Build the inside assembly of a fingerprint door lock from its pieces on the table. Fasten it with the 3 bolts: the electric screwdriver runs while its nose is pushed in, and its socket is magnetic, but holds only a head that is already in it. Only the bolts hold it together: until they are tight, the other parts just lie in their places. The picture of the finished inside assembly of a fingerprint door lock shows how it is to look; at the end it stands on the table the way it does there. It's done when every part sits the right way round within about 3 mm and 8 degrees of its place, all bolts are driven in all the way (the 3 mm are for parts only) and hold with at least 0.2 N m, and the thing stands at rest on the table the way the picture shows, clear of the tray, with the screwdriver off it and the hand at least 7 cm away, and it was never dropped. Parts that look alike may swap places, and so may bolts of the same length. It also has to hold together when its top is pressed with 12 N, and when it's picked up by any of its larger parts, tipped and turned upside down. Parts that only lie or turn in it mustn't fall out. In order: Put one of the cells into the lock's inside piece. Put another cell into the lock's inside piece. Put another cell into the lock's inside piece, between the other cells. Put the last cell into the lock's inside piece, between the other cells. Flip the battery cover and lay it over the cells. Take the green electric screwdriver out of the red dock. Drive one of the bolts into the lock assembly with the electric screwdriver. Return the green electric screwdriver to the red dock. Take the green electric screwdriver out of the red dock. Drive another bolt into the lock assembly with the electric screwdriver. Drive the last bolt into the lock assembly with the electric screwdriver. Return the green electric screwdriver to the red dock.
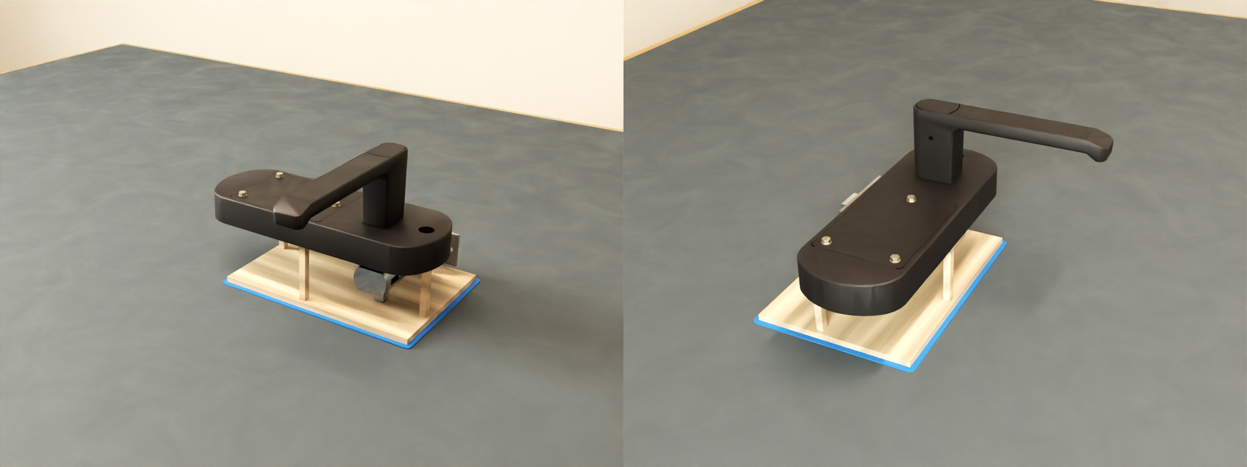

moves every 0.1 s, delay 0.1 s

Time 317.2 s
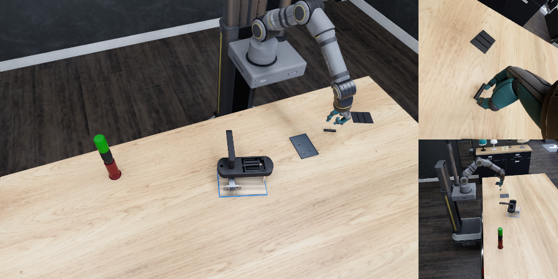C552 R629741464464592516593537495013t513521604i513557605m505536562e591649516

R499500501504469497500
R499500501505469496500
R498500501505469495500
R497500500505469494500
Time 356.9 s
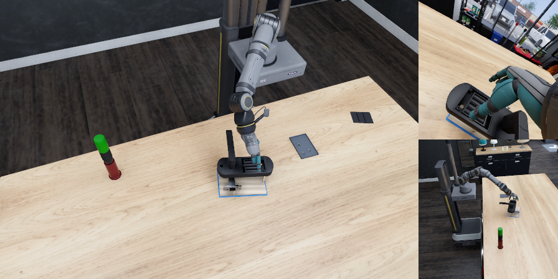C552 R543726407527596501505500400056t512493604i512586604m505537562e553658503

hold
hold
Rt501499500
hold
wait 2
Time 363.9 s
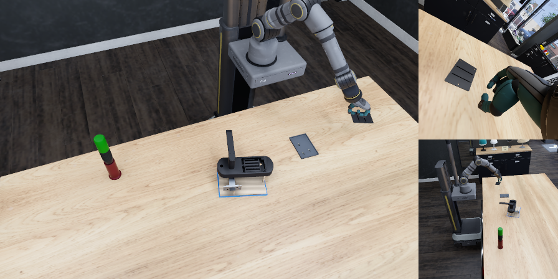C552 R658742474501600504596500471006t515526591i515553591m505536562e587644518

R540516524496487500500
R532513519497490500500
R522510513498493500500
R513506508
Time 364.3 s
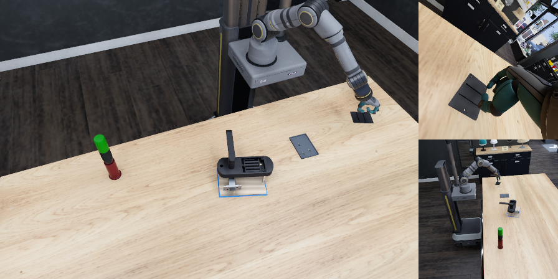C552 R672748482500600500599500486006t515526591i515553591m505536562e596650518

R506503504
hold
hold
hold
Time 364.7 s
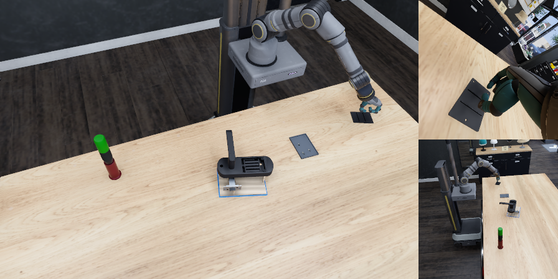C552 R675749483500600499599500488006t515526591i515553591m505536562e598652518

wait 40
R499501499500499500500
R499504499
R499508499
R499512499
R498514499
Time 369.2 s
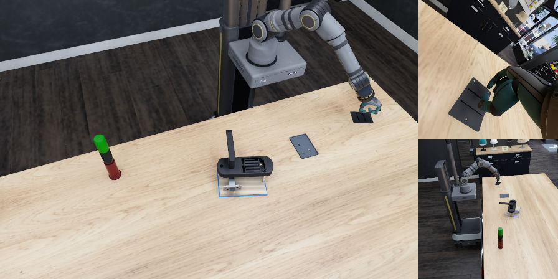C552 R675750483500600499599500489006t515526591i515553591m505536562e598653517

R498514498
R498512499500499499500
R499509499
R499506500
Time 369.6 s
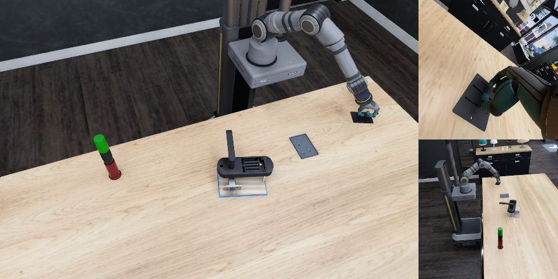C552 R674755483500600499599500489006t515526591i515553591m505536562e598656514

R499504500
hold
hold
hold
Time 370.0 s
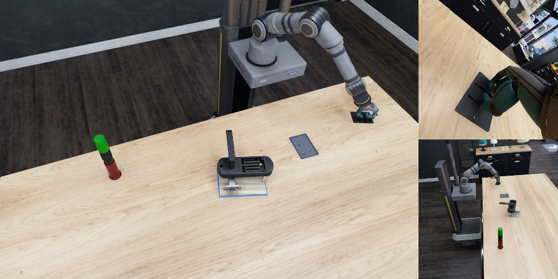C552 R674757483501600499599499490006t515526591i515553591m505536562e598658513

hold
hold
hold
hold
hold
hold
Ri499499501
hold
hold
hold
hold
Ri499501500
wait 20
Rt500500499
hold
Ri499501501
hold
Rt500500501
hold
hold
hold
hold
hold
hold
hold
hold
hold
hold
hold
hold
hold
hold
hold
hold
hold
hold
hold
Ri499502501
hold
hold
hold
hold
hold
hold
hold
hold
Ri500501500
hold
hold
hold
hold
hold
hold
hold
hold
Rt500501500i500499501
Rt500504500i500495501
Ri500495500
Rt500504500i501495500
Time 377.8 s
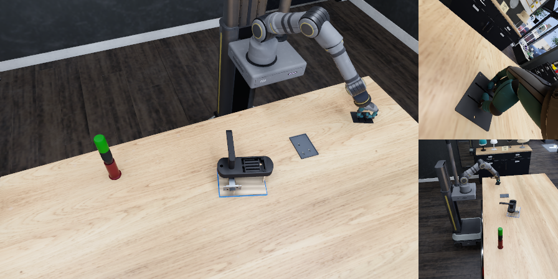C552 R674757483501600499599499490004t515527591i515552592m505536562e598658513

Ri501495500
Rt500503500i501495500
Rt500503500i500495500
Rt500504500
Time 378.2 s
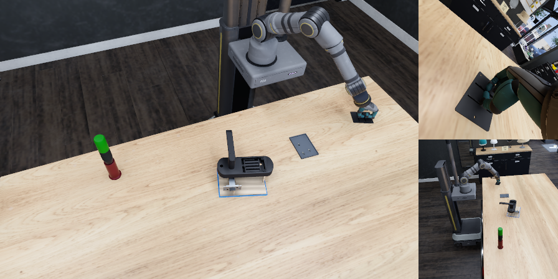C552 R674757483501600499599499490000t515531591i516546592m505536562e598658513

Rt500504500i500501500
Rt500500499i500499499
Rt501502498i501497498m500500499
Rm500500497
hold
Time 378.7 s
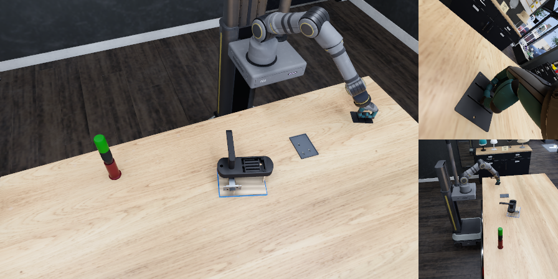C552 R674757483501600499599499490000t515533590i516544591m505536562e598658513

R499499500500501500500t500503499m500500497
R499498500500502500500m500500497
R496497501500505500500
R492497503500510500500m500500498
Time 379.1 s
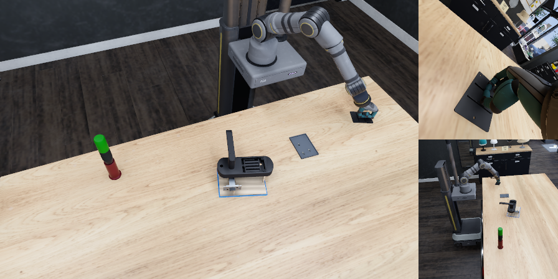C552 R674757483501600499599499489000t515534590i517543591m505536558e598657513

R487497506500517500500
R483499507500523500500i500497499
R480499508500527500500
R479500509500528500500e492487505
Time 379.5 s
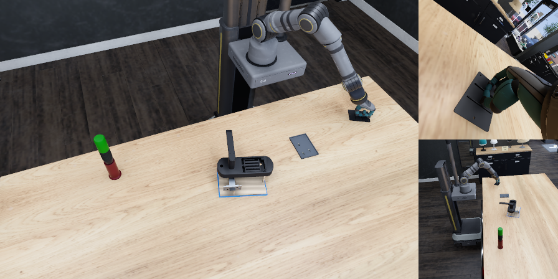C552 R670756485501600499596499472000t515534590i516543591m505537556e596654515

R479500509500528500500m500501499
R478500509500528500500
R479499510500528500500
R479499510500529501500
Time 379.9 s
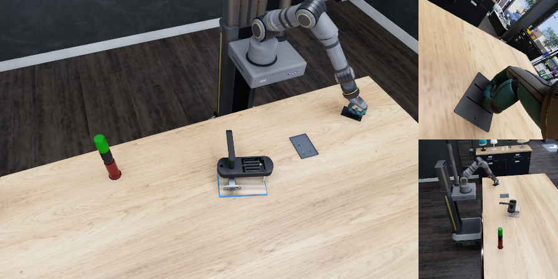C552 R663757488501600499581499441000t515534591i516543592m505537555e593649517

R479499509500529501500t501503498e502493510
R478500509500528501500
R478500510500528500500
R478500511500528500500
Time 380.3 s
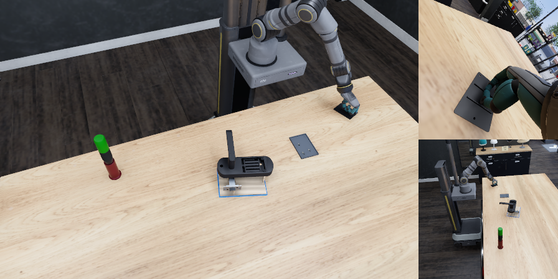C552 R655756492500600499556499417000t515534590i516543592m505537555e594647520

R478500511500529500500
R478500510500528501500
R478500511500528501500
R478500511500528500500
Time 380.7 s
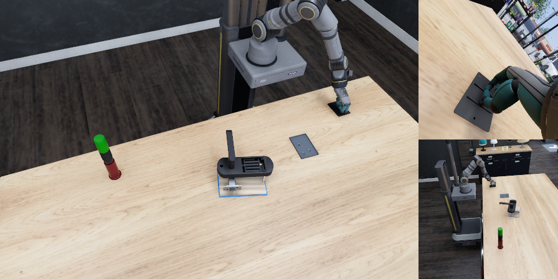C552 R648756496500600499525499403000t515534590i516543592m505537555e595645523

R478500511500529500500
R478500511500529500500
R479500511500528501500
R479499512500528501500
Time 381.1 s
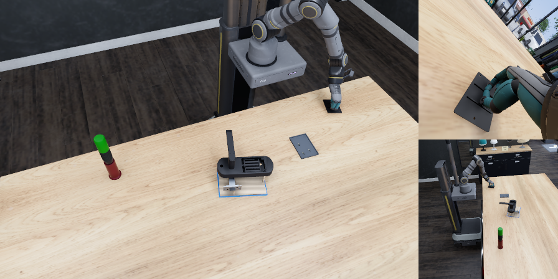C552 R640756500500600499490499401000t515534590i516543592m505537555e597645524

R479499512500528500500
R478500512500529500500
R478500512501529500500i501497498
R478500512501528501500
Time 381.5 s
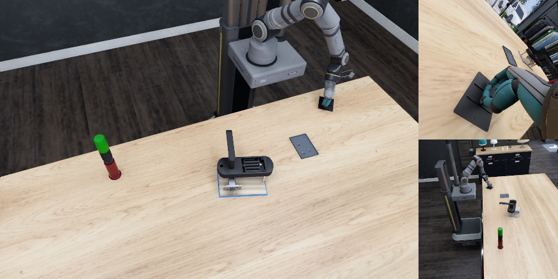C552 R633756505500600499457499410000t515534590i516543592m505537555e598646525

R478500512501528501500
R478500512500528501500
R479499513500529500500
R479499513500529500500
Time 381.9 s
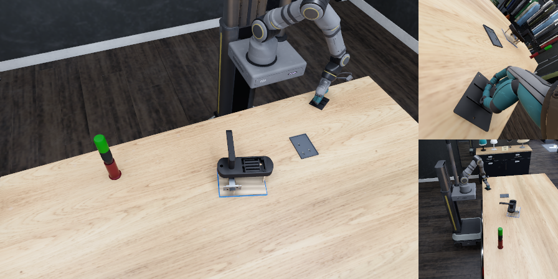C552 R626757510499600500429499429000t515534590i517542591m505537555e598646524

R478499513500528500500
R476500515500526500500
R475500516501522500500
R474500516501516500500
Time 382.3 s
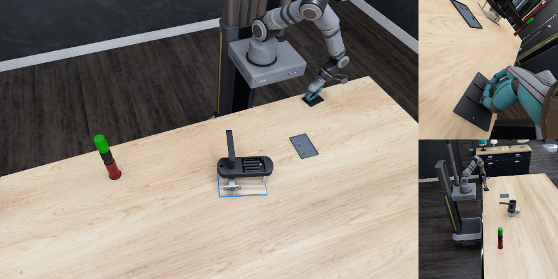C552 R619756515499600499410499457000t515534590i517542591m505537555e596646523

R476500514501510500500
R480500511500505501500
R486501508
R492501504
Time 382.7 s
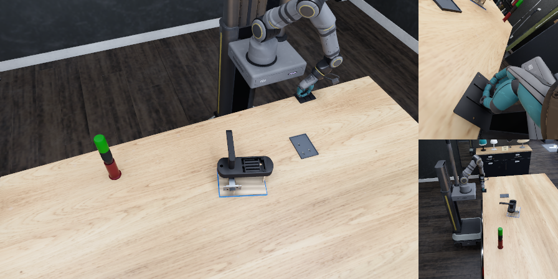C552 R611757520499600500404499471000t515534590i517542591m505537555e594644524

R495501501
R497501500
hold
hold
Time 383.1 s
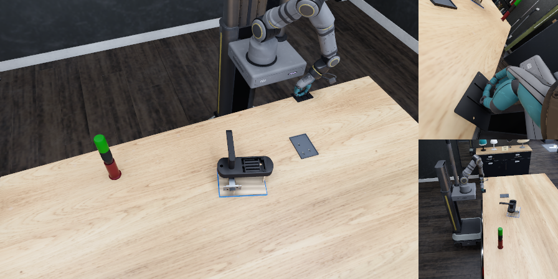C552 R609757521499600500404499472000t515534590i517542591m505537555e593643524

Rt500503499
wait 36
Rt501503499
hold
hold
hold
hold
hold
hold
hold
hold
hold
hold
hold
hold
hold
hold
hold
hold
hold
hold
hold
hold
Rt501502499i500498499
Rt500501500i500499500
Rt500499500i500501500
hold
Rt500497500i500502500
Rt500497500i500503500
Rt500494500i500507500m500500501
Rt500494500i499508500m500499504
Rt499496500m500500505
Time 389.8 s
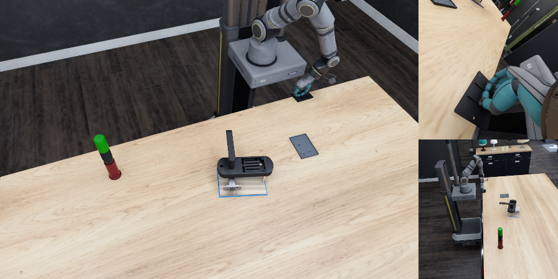C552 R609757521498600500404498472000t515530590i517546591m505537555e593644524

Ri498504500m500500505
Rm500500503
hold
Rm500500501
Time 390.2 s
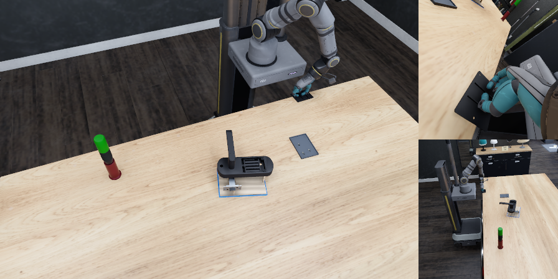C552 R609757521498600500404498472006t515526590i515553591m505537561e593644524

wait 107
R500499499
R500497499
R500494499
R499488500
R499483500
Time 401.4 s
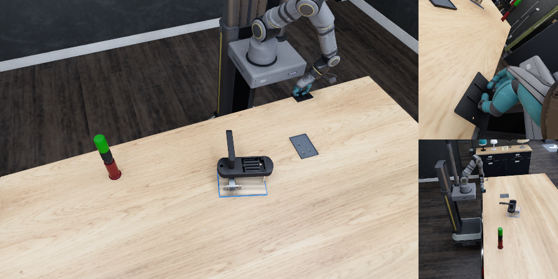C552 R609756521498600500404498472006t514526590i515553591m505537562e593643524

R499479500
R499479500
R499482500
R500487500
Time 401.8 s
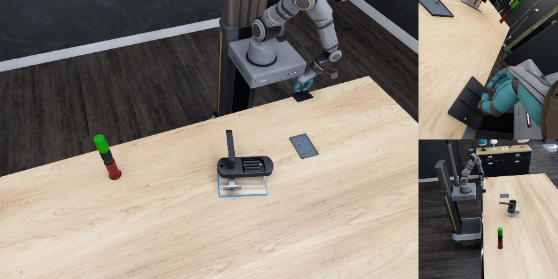C552 R609749521499600500404499472006t514526590i515553591m505537562e589639527

R500493499
hold
hold
hold
hold
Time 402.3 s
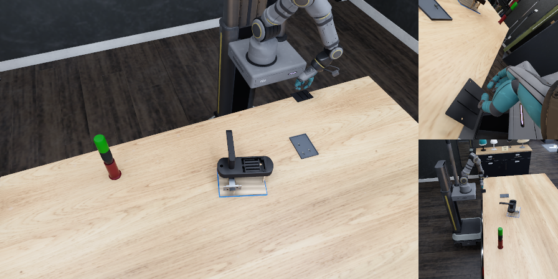C552 R609747521498600500404498472006t514526590i515553591m505537562e587637529

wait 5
Rt500499502i499501503
Rt500493508i498509510
Rt500481514i497523514
Rt500473512i497531509
Rt499471505i501525502
Rt498481500
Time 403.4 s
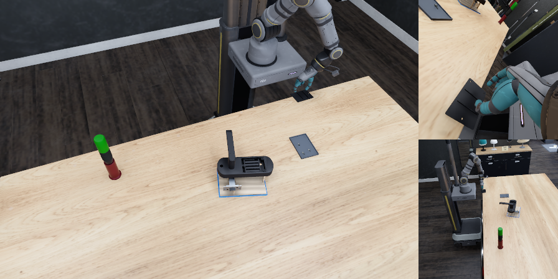C552 R609747521498600500404498472034t514509604i511576606m505537562e587637529

Rt499490498
Ri500502499
hold
hold
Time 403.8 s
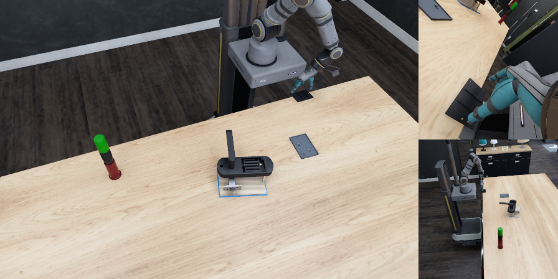C552 R609747521498600500404498472059t513490603i513586605m505537562e587637529

hold
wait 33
B500499500
B500493500
B500485500
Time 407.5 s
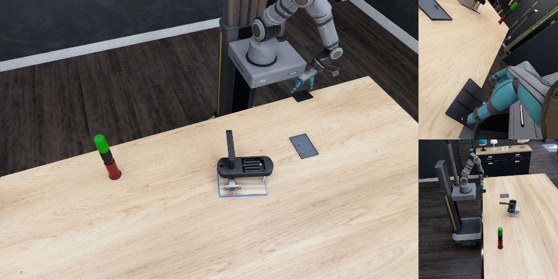C552 R609747521498600500404498472060t513490603i513587605m505537562e587637529

B500475500
B500466500
B500457500
B500449500
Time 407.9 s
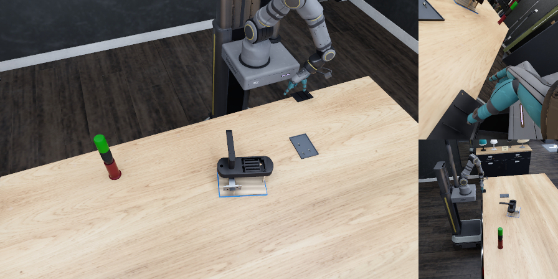C552 R598747517498600500404498472060t513490603i513587604m505537562e578637526

B500443500
B500438500
B500433500
B499429500
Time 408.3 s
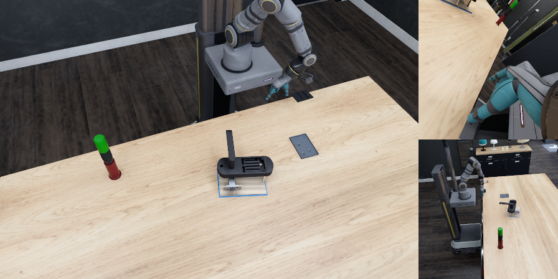C552 R575747509498600500404498472060t513490603i513587604m505537562e557637518

B499427500
B500427500
B500428500
B500430499
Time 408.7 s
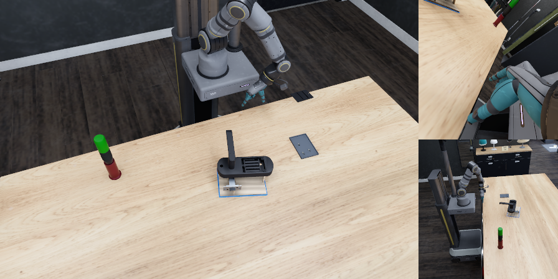C552 R547747498498600500404498472060t513490603i513587604m505537562e529637508

B500433499
B500437500
B499443500
B499449500
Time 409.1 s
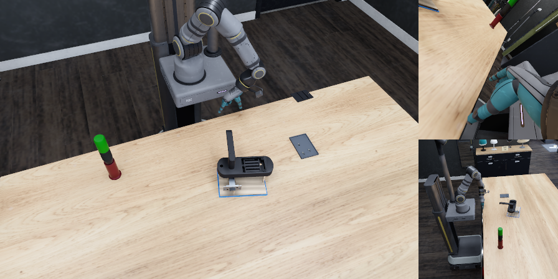C552 R521747489499600500404499472060t513490603i513587604m505537562e503637498

B500457500
B500465500
B500475500
B500484500
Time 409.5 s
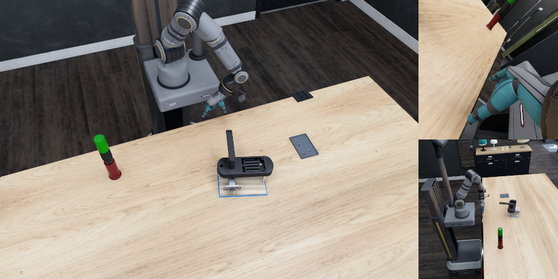C552 R505747483499600500404499472060t513490603i513587604m505537562e485637491

hold
hold
hold
hold
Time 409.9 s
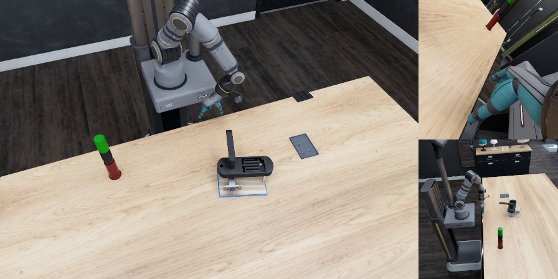C552 R503747482498600500404498472060t513490603i513587604m505537562e482637490

hold
hold
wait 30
R501499500500499500500t500509501i500496501
R506497503499497499500t500515501i500490501
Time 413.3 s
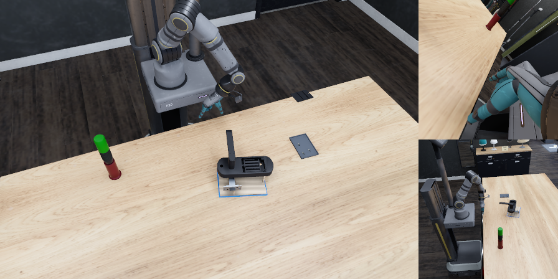C552 R503747482498600500404498472059t513490603i513587604m505537562e482637490

R514495507499492497500t499516501i500488501
R525493512497486495500t499513500i500491499
R535492517496480494500t500514500i500492499
R544494523494475493500t500506500i500490500
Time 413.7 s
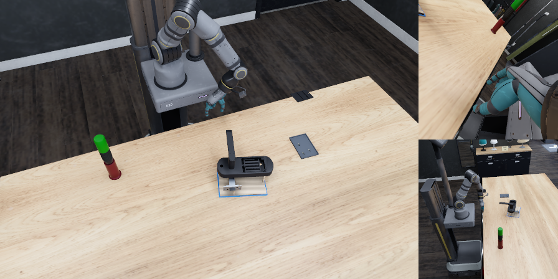C552 R509745485502600498408501461035t512508604i513574605m505537562e482636492

R548497527493472493500t500505500i500495500
R550500529491470493500t500502500i500495500
R550501530490469493500i500496500
R550503531489469494500i500497500
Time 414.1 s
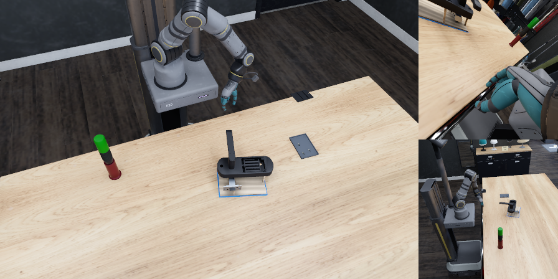C552 R525744494512599491426503433025t513514604i513566605m505537562e489638496

R549504531487470495500t501509499i501489499m500500499
R549505531486470496500t501518496i502482496m500500497
R548506532484471497500t500500501i500501500m500500501
R548506532483471498500t499494501m500500501
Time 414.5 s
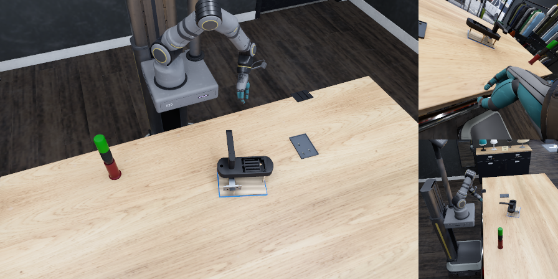C552 R543746504521596482455493411006t513525603i514552603m505537560e500644502

R547506532482472499500
R547506531481473499500m500500501
R546506531479474499500
R546507530478475499500
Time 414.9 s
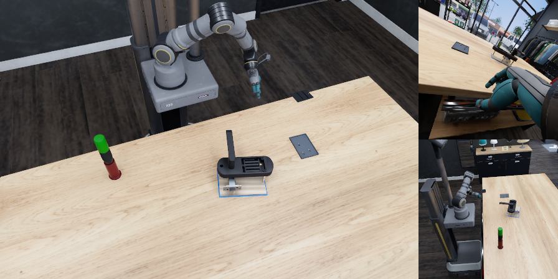C552 R559748515530591470486473405020t512516604i513562605m505537562e512653512

R546507529477476500500
R546507527476477500500
R546507526474478500500
R546508525473479500500
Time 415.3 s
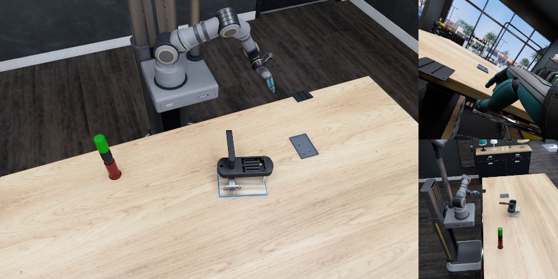C552 R576751525540581456512448415021t512516604i513563605m505537563e518666525

R546509523473480500500
R546510520473481500500
R544510516473483500500
R540510510475485499500
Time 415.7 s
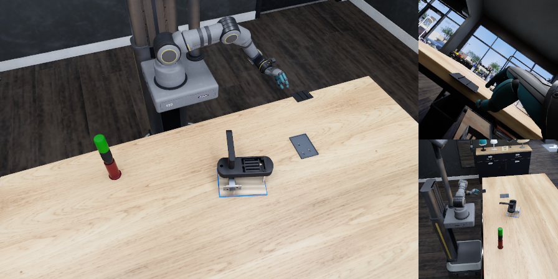C552 R593753532551565443529425441021t512516604i513563605m505537563e520682537

R534509502480488499500
R526507492486491499500
R518505485491495500500
R512504481
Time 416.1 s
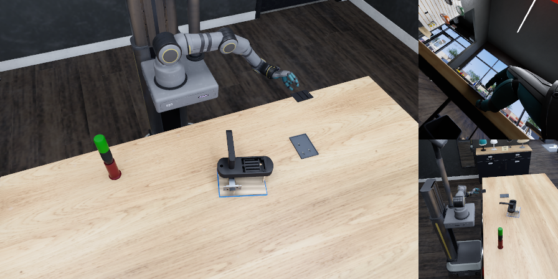C552 R604756533559551437535414464021t512516604i513563605m505537563e519697542

R509503481
R506502484
R504501487
R503500490
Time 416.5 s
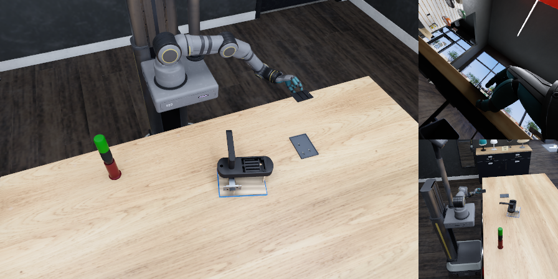C552 R607757527560549437536413467021t512516604i513563605m505537563e520701540

R502500493
hold
hold
hold
